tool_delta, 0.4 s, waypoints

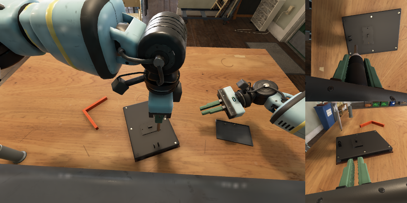R 203 434 273, -92 37 -13, -19 -13 97, 9. L 18 318 190, 0 100 1, 4 -1 100, 31. Base. Head 3 54. Camera 557, 0 81 59, 100 0 0

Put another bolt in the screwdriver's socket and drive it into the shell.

R466490458513449476501 L564446532501500500470 B500500500
